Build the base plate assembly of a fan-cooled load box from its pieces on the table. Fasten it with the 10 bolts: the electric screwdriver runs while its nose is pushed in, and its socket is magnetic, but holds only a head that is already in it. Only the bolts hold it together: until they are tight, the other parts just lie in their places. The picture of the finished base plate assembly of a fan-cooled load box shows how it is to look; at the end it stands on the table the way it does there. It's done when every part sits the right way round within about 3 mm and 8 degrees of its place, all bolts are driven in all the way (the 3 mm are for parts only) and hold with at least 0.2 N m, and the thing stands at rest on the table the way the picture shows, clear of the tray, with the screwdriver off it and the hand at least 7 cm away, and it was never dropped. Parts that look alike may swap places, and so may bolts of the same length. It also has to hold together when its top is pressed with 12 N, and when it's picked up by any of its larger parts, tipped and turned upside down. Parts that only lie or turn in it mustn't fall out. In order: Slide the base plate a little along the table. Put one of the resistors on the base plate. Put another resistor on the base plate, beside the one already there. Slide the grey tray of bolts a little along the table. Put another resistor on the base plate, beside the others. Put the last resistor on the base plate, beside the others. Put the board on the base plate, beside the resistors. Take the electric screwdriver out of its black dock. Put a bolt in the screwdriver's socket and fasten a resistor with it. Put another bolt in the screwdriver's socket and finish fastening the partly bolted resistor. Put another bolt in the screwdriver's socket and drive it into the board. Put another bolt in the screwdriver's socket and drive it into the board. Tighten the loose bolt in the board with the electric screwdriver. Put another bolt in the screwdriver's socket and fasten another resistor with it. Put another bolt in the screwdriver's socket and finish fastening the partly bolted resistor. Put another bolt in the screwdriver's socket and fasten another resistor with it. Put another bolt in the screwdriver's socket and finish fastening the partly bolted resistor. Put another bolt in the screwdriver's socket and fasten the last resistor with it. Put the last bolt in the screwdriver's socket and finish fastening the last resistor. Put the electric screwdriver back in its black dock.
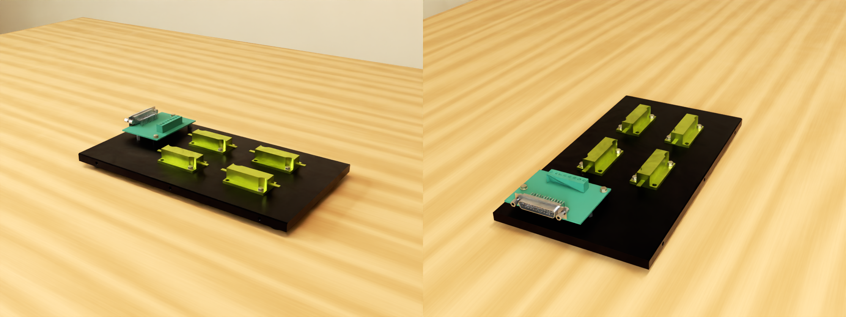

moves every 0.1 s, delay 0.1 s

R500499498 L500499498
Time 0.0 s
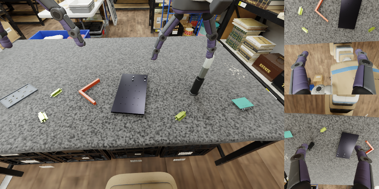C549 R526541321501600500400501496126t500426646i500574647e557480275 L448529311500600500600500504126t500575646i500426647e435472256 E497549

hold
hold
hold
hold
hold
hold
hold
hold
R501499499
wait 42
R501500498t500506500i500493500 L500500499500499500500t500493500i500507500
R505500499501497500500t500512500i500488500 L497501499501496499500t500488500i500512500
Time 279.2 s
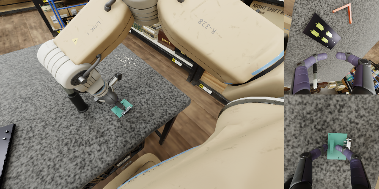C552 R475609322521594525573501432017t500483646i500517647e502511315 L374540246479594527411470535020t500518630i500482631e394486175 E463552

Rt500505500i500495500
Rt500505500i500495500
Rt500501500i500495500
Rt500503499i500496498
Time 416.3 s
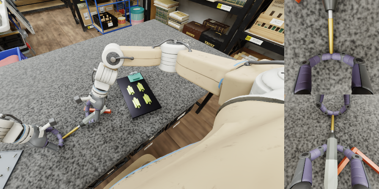C552 R441621311454583467441500581020t500482645i500519646e527560337 L413634292524595518560500420000t500507629i500493630e383552229 E463552

hold
L502500500
hold
hold
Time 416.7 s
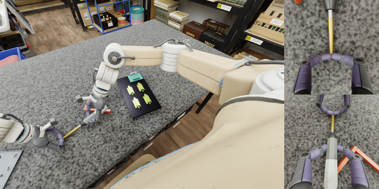C552 R442621312454583467441500581020t500482645i500519646e528560337 L414634292524595519560501420000t500507629i500493630e383552229 E463552

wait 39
L502499500t500499500i500504498
Li500501499
L501497499t500501500i500499500
R502497500 L499493498t500504500i500497500
R503496501 L497489497t500501500i500499500
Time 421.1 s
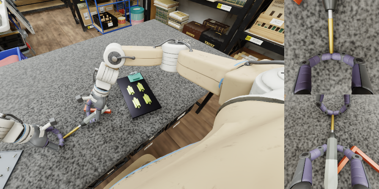C552 R442621312454583467441500581020t500482645i500519646e528560337 L414633292524595518560500420000t500507629i500493630e383552229 E463552

R505492503t500533482 L493486493499499501500t500502500i500497500
R508488505 L487485487498499502500t500504500i500496500
R511481508501499500500 L478486481497498504500i500496501e491486489
R514476511502497501500e510483509 L470488476496498505500t500504501i500497501e490481486
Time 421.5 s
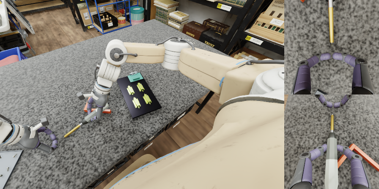C552 R445618314455583467441500581020t500482645i500519646e530559338 L409628288522596517561501421006t500512629i500489630e381549226 E463552

R516472518504493502500 L464492471495497505500
R517470525508488504500 L460495467494496506500e490481482
R517470531513482506500 L456497465493496507500i500499500
R517473533516476508500e513467507 L456497467494496507500e494482485
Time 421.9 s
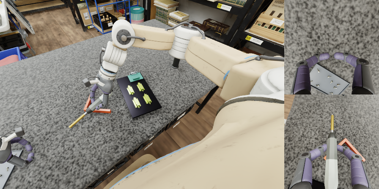C552 R451606322455584469431490572020t500482645i500519646e536550343 L393625276513599511565500424010t500514630i500487631e376541218 E463552

R516474538521470510500 L458498468494496507500
R516478540524466512500 L464500470495496507500
R517482538525464512500 L472502475495497505500
R516480534526463512500 L479501483496498504500e499494498
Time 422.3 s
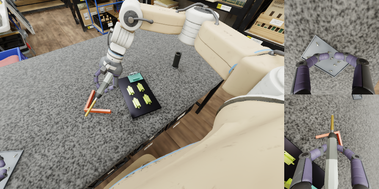C552 R458598339454585475412461527020t500482645i500519646e542540345 L375626263503600504569500428011t500515630i500486631e373537211 E463552

R517480527525464512500e517479501 L488501490
R520479522526463512500 L494501494e501496503
R522477517526464513500e525486501 L499499498500500501500
R526480513526463513500 Le502499506
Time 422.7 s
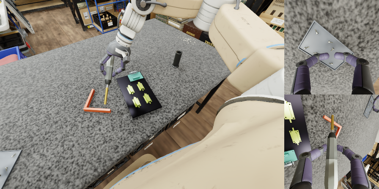C552 R465589350450585482423448463020t500482645i500519646e551530346 L370626259501600502570500428011t500515630i500486631e373535209 E463552

R531485510525463512500
R534485507526463512500
R537485505525463512500
R541487503525464512500
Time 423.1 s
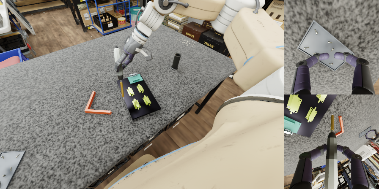C552 R478587355444581486466462414020t500482645i500519646e566531345 L370630260500600501570501428011t500515630i500486631e373538210 E463552

R539492502522467511500
R535498501519472509500
R528505501515478507500
R522509500511484506500
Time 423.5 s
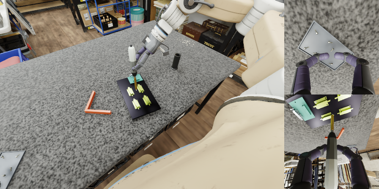C552 R494585356439577484513490401020t500482645i500519646e583532341 L369630260500600501570501428011t500515630i500486631e372537210 E463552

R513511499506491503500
R506511498503496501500
R501507499
R501504499
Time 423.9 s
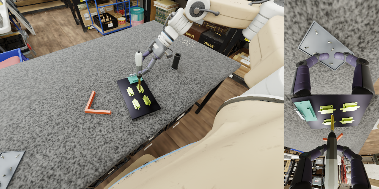C552 R498591356438576483525498403020t500482645i500519646e588534338 L369630260500600501570501428011t500515630i500486631e372538210 E463552

hold
hold
hold
hold
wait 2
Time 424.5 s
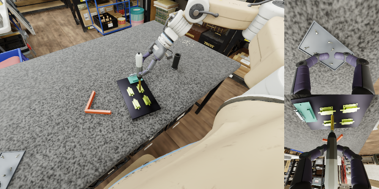C552 R499592357438576483525498403020t500482645i500519646e589535338 L369630260500600501570501428011t500515630i500486631e372537210 E463552

R500498498
hold
hold
hold
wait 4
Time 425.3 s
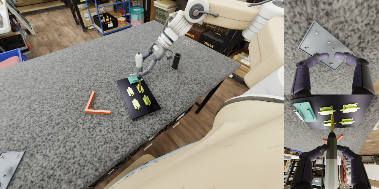C552 R499592356438576483524498403020t500482645i500519646e589535338 L369630260500600501570501428011t500515630i500486631e372537210 E463552

hold
hold
hold
hold
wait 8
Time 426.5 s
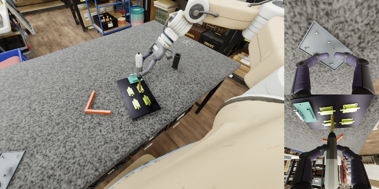C552 R499592356438576483525498403020t500482645i500519646e589535338 L369630260500600501570501428011t500515630i500486631e372537210 E463552

hold
hold
hold
hold
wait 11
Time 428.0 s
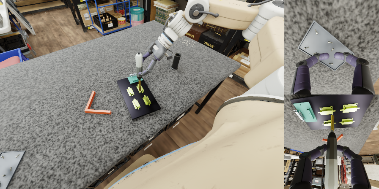C552 R499592356438576483525498403020t500482645i500519646e589535338 L369630260500600501570501428011t500515630i500486631e372537210 E463552

hold
hold
hold
hold
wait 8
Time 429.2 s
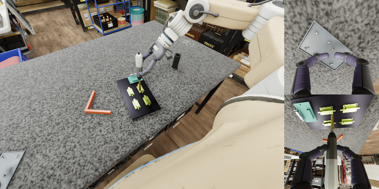C552 R499592356438576483524498403020t500482645i500519646e589535338 L369630260500600501570501428011t500515630i500486631e372537210 E463552

hold
hold
hold
hold
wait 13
